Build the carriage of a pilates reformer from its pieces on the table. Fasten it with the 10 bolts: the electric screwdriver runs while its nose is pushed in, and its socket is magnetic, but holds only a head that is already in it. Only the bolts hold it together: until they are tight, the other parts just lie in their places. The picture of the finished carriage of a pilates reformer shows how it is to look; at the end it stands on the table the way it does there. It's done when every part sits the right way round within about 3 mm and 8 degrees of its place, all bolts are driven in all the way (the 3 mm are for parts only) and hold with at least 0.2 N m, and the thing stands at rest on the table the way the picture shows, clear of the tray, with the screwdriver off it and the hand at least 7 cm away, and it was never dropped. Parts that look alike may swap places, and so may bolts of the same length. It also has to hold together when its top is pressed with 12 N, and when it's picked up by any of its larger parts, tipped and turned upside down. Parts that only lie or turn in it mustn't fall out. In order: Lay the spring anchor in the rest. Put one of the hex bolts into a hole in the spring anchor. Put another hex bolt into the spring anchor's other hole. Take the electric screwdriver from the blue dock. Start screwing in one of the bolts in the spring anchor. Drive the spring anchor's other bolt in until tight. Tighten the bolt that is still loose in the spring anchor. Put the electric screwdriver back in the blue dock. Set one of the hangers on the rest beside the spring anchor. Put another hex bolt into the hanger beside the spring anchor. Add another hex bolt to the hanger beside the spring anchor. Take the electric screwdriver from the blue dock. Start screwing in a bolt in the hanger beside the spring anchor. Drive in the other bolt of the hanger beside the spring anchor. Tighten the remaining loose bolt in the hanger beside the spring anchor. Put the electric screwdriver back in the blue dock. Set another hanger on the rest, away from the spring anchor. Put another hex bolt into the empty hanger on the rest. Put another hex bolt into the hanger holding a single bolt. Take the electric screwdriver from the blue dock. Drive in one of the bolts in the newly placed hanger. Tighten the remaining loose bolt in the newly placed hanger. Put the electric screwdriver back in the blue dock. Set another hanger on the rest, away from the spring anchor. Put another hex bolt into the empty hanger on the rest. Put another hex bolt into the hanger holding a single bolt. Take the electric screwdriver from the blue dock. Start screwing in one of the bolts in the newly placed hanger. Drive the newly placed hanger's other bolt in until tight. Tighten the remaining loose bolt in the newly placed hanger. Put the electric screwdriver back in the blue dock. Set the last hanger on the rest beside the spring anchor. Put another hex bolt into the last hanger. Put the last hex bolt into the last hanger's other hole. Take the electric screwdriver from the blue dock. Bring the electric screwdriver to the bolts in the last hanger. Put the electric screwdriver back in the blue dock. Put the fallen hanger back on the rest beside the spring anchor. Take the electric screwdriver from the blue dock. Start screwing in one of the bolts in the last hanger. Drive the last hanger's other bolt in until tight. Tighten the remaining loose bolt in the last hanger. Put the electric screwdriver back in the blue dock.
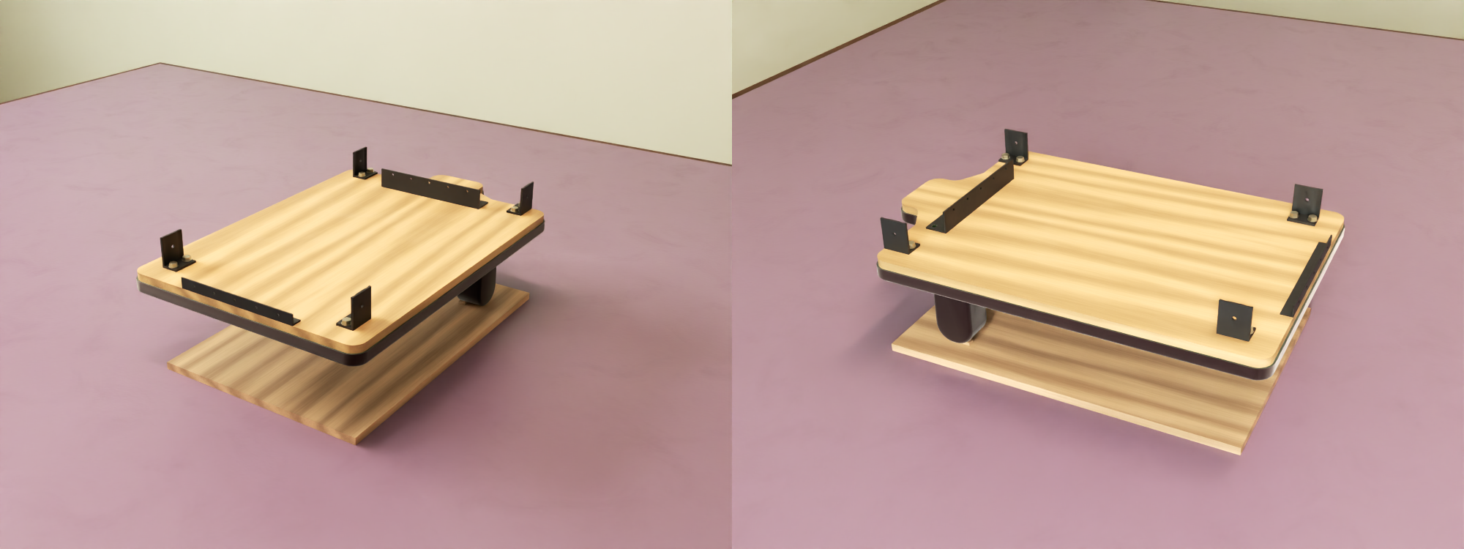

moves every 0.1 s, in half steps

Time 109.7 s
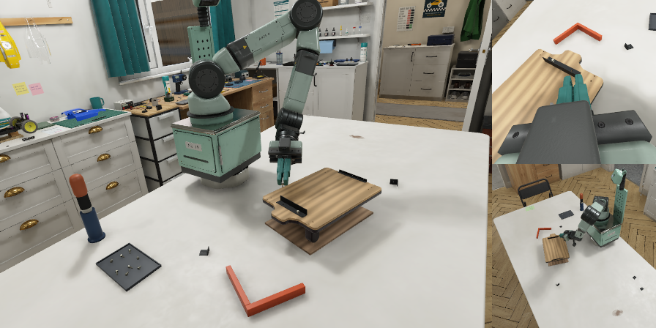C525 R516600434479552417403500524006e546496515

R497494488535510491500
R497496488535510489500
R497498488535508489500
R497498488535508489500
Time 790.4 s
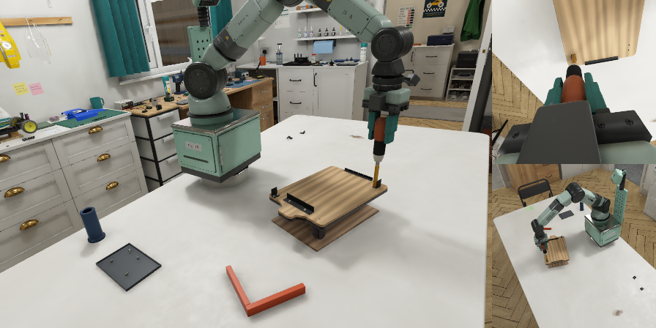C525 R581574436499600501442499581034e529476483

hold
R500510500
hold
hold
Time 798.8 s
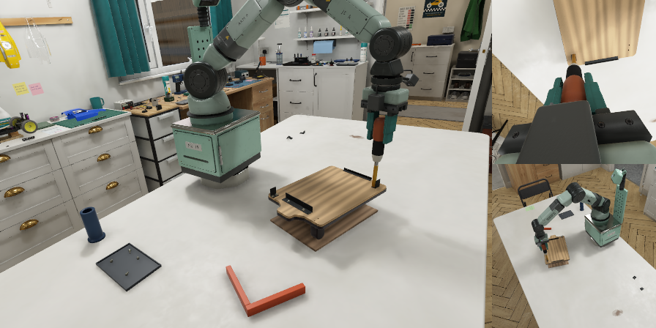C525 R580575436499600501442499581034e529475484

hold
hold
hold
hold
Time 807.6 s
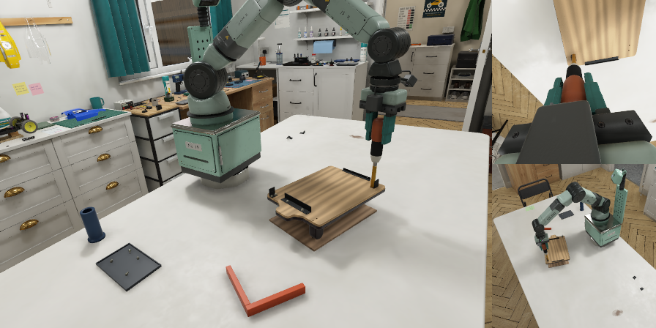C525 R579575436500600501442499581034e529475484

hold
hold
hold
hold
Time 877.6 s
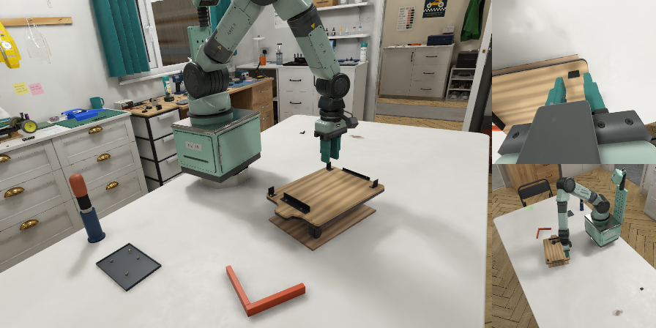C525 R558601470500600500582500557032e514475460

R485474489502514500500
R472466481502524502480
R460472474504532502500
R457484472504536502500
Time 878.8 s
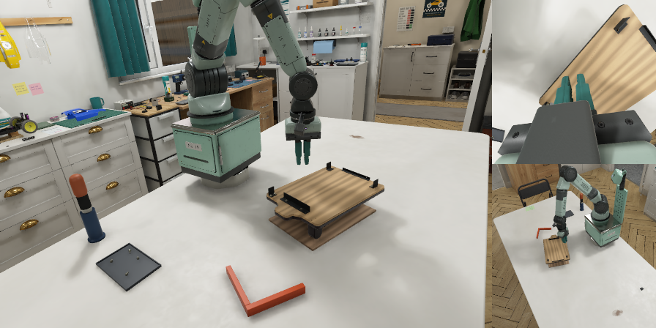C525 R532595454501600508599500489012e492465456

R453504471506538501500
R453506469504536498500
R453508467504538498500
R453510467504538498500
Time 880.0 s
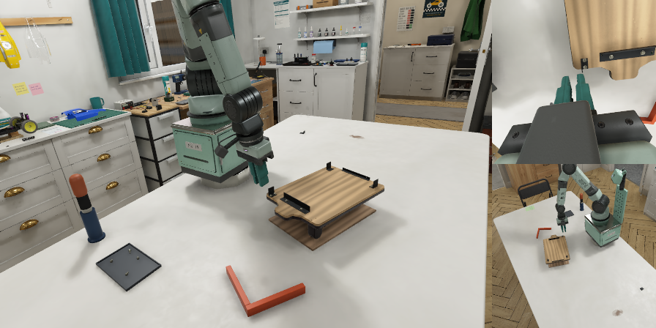C525 R501600436515598511558500419012e465467446

R448510473502538496500
R446512475502538496500
R448510473502536496500
R446510473502538496500
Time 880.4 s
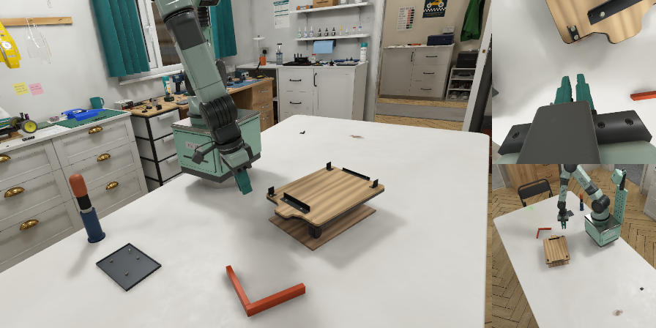C525 R489602431521597508534500406012e453469445

R446510475500538496500
R446512477500538496500
R446514477500538496500
R444514477500538496500
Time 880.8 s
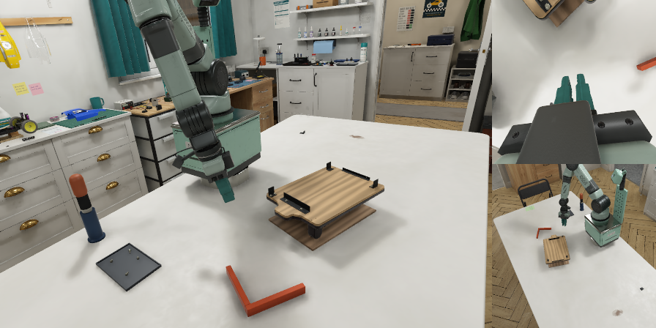C525 R478605426525597502507500400012e442472445

R444514479500538496500
R446512479498538496500
R446512479498538496500
R444512479498538496500
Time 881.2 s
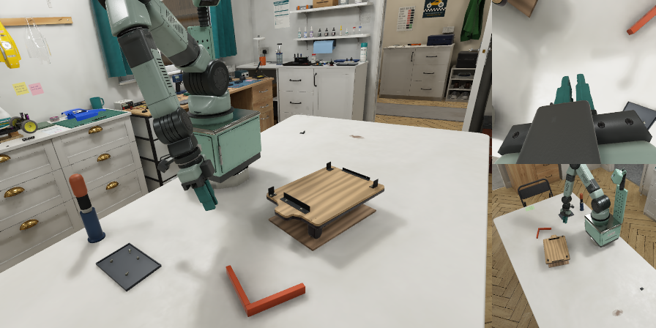C525 R466607421528596494478500402012e430475447

R442514478498536496500
R442516478498538496500
R442516478498538496500
R440518480498538496500
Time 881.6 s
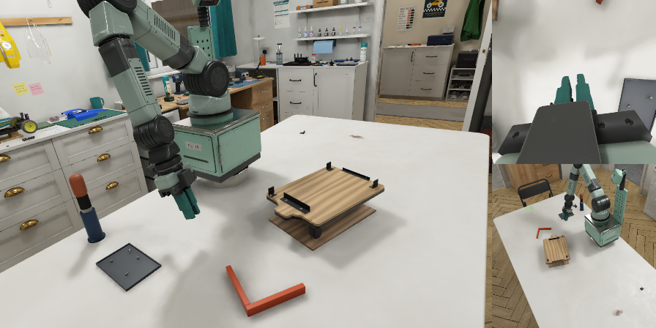C525 R454611417528595485452500412012e419479450

R441516482496536496500
R441516482496538498500
R442516480496538498500
R439516482496538498500
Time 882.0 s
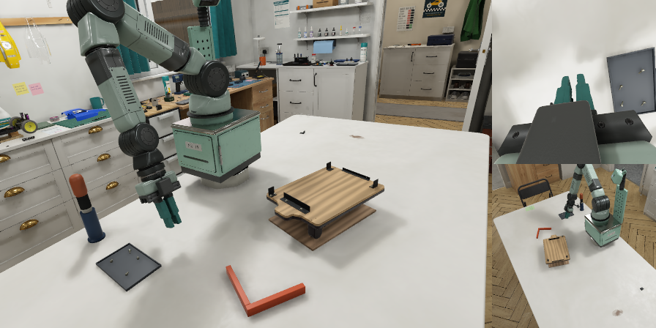C525 R441614413525594475431500428012e410484454

R439518484496538496500
R439518486496538498500
R439518486496538498500
R437518486496538498500
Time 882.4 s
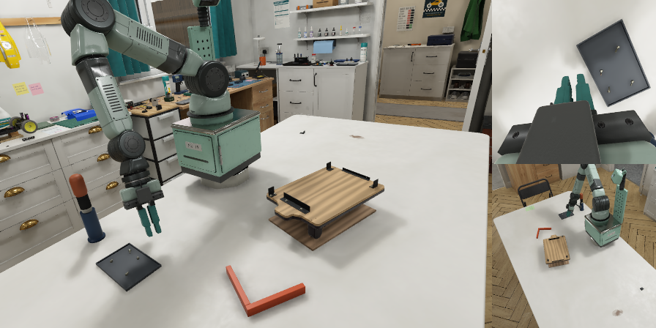C525 R428618410519592467413500450012e402489458

R439520486496538498500
R443520488496536500500
R447520489496532500500
R453520491496528500500e475526514
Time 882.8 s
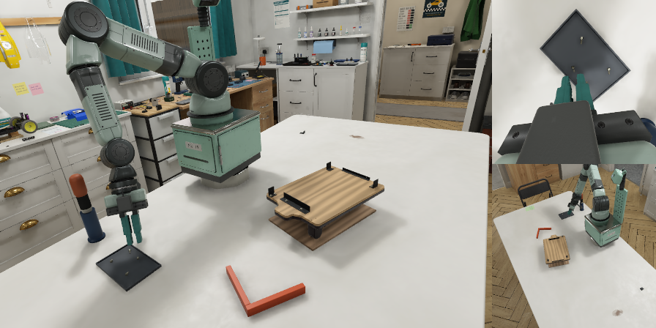C525 R416622408511591460403500474012e396494461

R466518495498520500500
R482514498498512500500
R492506497
hold
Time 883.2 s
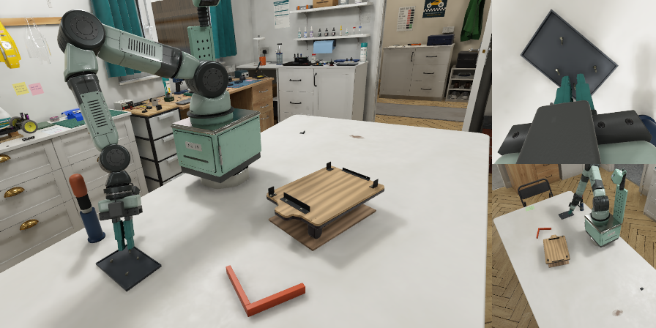C525 R411625407507590458401500484012e393498463

hold
hold
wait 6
R502504502500492500500
R502510502502482502500
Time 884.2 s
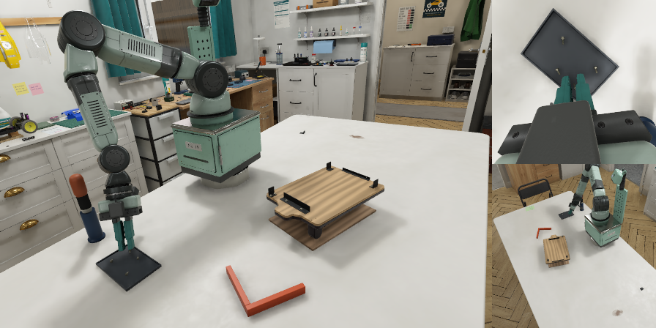C525 R411625407509590458402500480012e393498463

R502514502502484502500
R502514502500492500500
R500510502
R500506500
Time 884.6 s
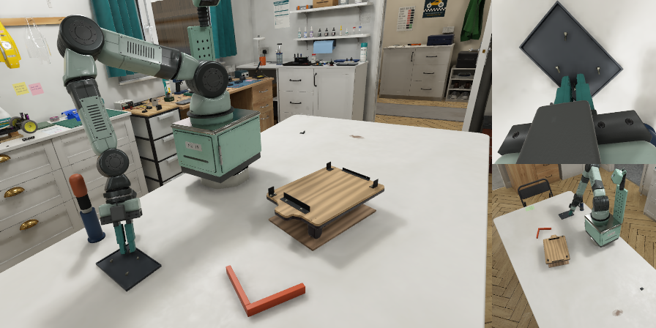C525 R411628408510591459403500475012e392500463

R500504500
R500502500500500500488
hold
hold
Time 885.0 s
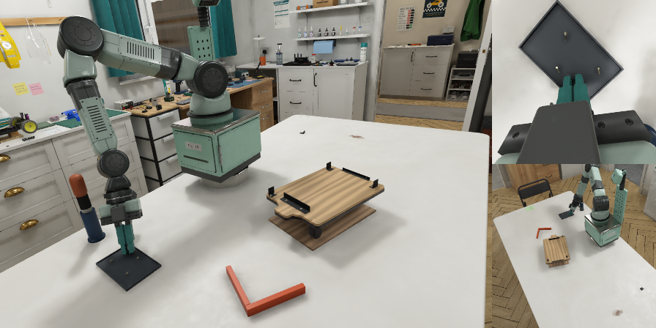C525 R411628408510591459403500475006e391501463

hold
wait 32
R504498500500498500500
R516478502500492500500
R532456503500484500500
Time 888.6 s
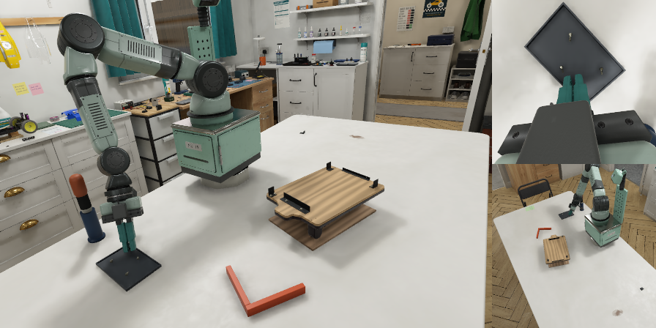C525 R413625408512590459404500471006e392499463

R552446503500474500500
R570452503500466500500
R580458504500462500500
R580464506502460500500
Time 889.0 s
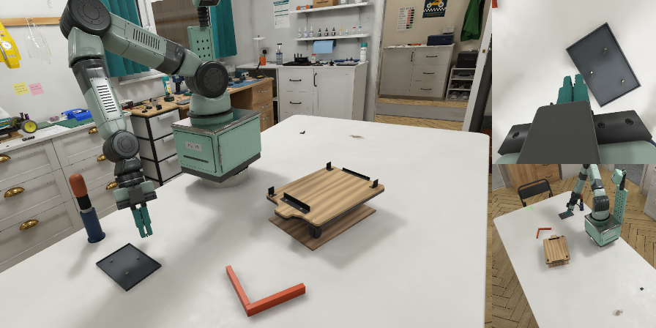C525 R428616408521591463414499449006e399490462

R580470506500460500500
R578478505500460498500
R578482505500462498500
R578482503500462500500
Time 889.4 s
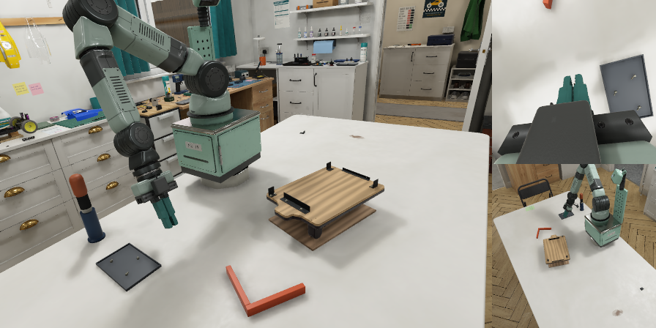C525 R445611409531591471432500427006e405485458

R574484505500462500500
R573486509500462500500
R576484507500462500500
R578484507500460500500
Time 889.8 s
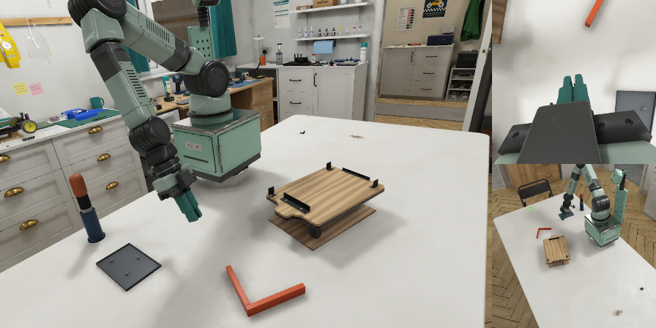C525 R460607410537591480455499411006e413482452

R578484507500460498500
R578484507500460498500
R576486507500462500500
R576488507500462500500
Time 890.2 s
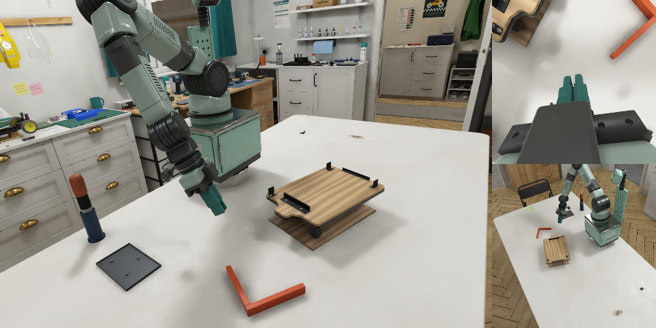C525 R477604412541591492482499402006e421481447

R574488507500462500500
R573488509500460500500
R572490507500462500500
R574492507500462500500e551506471
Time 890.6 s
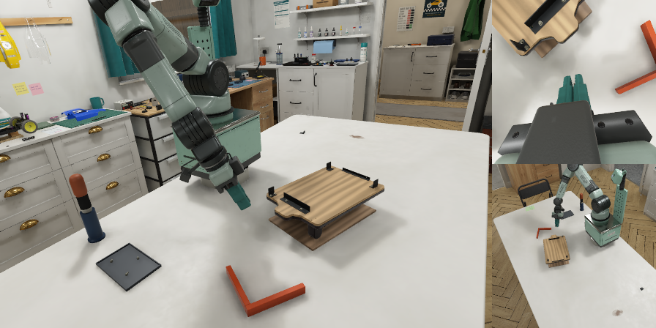C525 R490602413542591503508499400006e430482441

R572492507502462500500
R572492507502462498500
R570492507500462498500
R570494507498462500500
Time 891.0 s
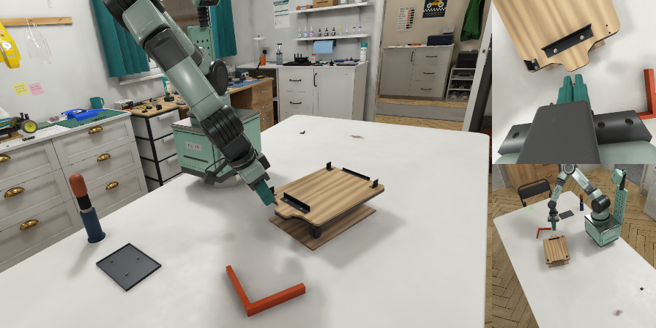C525 R507600414539591516538500408006e440484435

R571496509500462500500
R569498509500462500500
R572500507500462500500
R574500507500460500500
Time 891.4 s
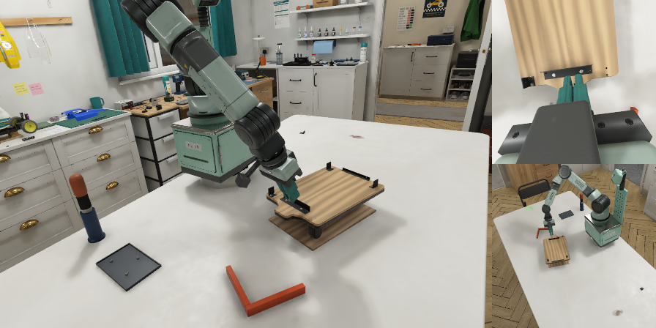C525 R522600416533591526563500422006e451488429

R574498507500462500500
R574500505500462500500
R574504505500462500500
R570508505500462500500
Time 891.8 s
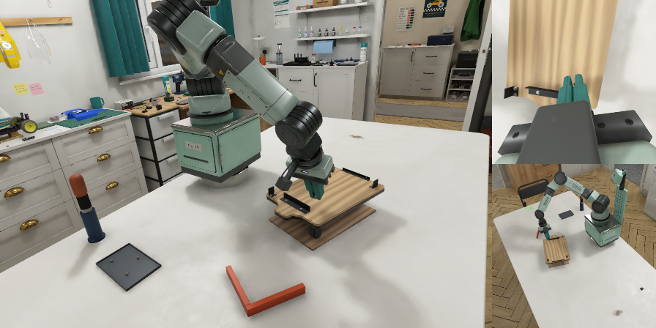C525 R538600417524591535582500443006e465496424

R564512504498464500500
R556514505498470500500
R544520504500478500500
R528522503500486500500
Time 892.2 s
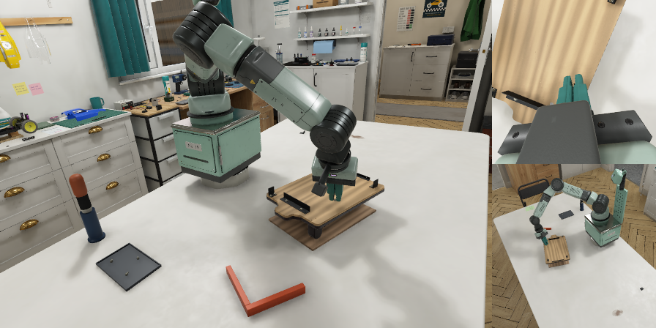C525 R548604417517591539592500460006e477503422

R514516501
R504506500500498498500
hold
R500500500500500500500
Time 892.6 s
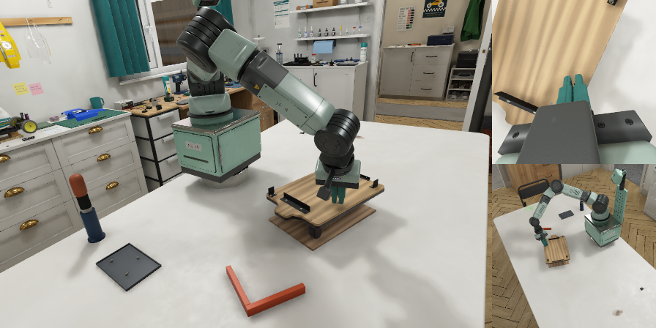C525 R550605417517590539592500462006e478506421

R500500500
hold
hold
R500502500
R498508498
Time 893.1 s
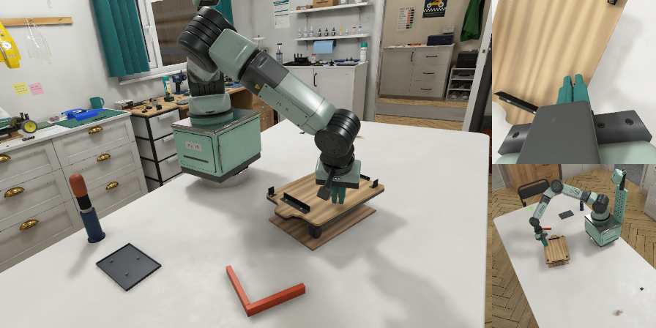C525 R550605417516591539592500462006e479506422

R498514498
R498512498
R500506500
hold
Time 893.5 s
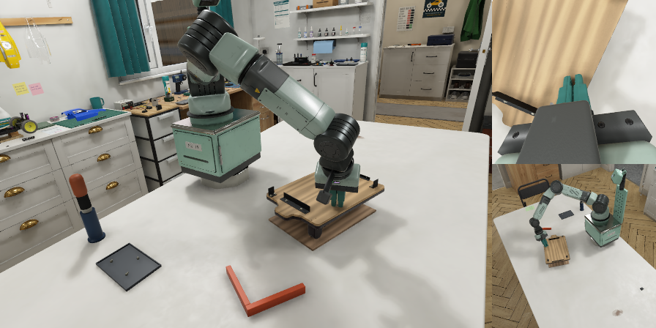C525 R549608417516591539592500462006e479507421

R500500500500500500515
R500500500500500500507
hold
hold
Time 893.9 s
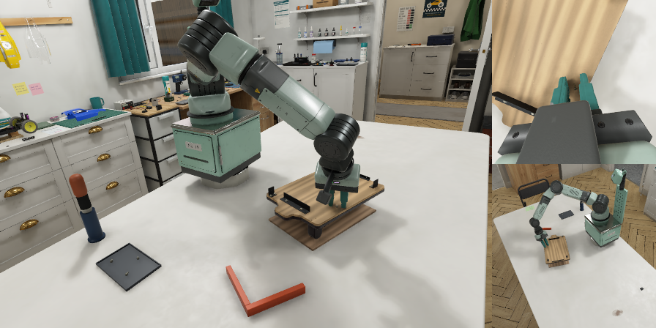C525 R549608417516591539592500462014e479507421

hold
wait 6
Re513488507
hold
hold
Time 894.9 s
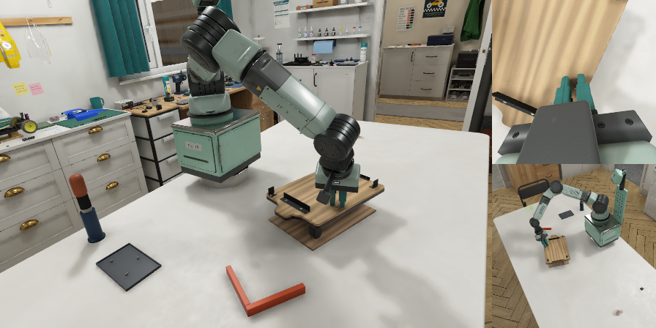C525 R549608417516591539593500462013e481506422

hold
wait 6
R500498500504500498500
R500490500511500495500
R500486498519500492500
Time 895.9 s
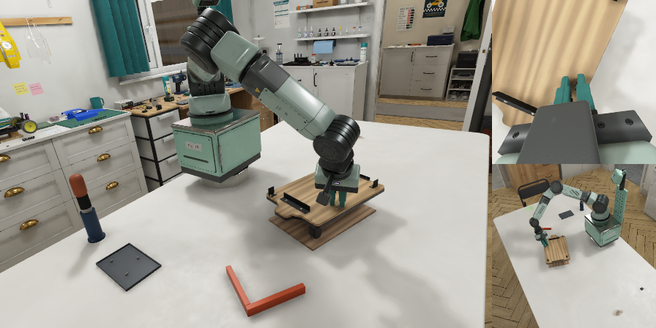C525 R549607417518589542592500462013e479507421

R498488498529498489500
R498492498533498487500
R498494500533500487500
R498494498533500487500
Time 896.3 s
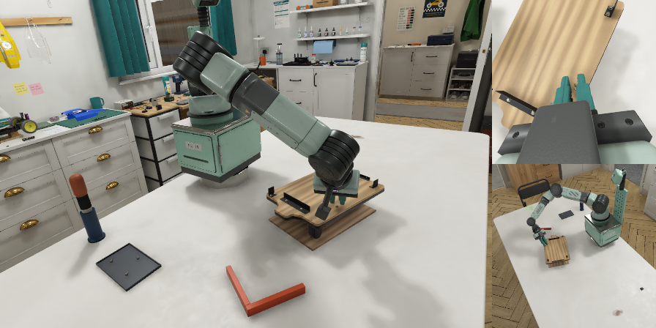C525 R549605417525576560593500462013e475518418

R498496498535500487500
R500498498535498487500
R498498498533498487500
R500498498533500487500
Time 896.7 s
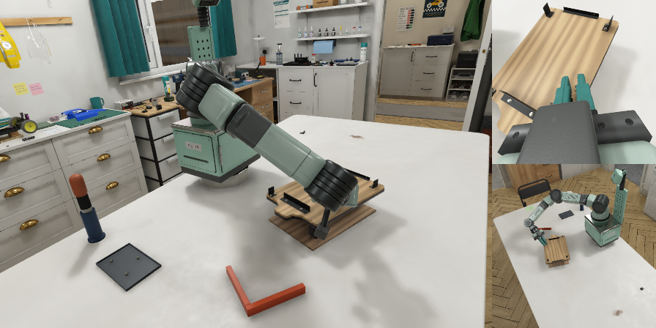C525 R549604416530556577593500463013e474533416

R500500498533500487500
R500500498533498487500
R500500498531498489500
R498502498527500491500
